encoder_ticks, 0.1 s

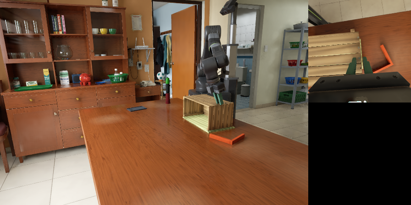R joints -79 58 51 19 80 -121, 171 613 934, -34 -9 -94, -26 97 0, 20. Torso joints 483. Base. Camera 626 1699 1210, -7 -97 -23, -100 8 -3
1150,2712,2630,2260,2963,675,20,483,0,0,2048

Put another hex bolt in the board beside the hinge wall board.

1150,2712,2631,2260,2963,675,20,483,0,0,2048
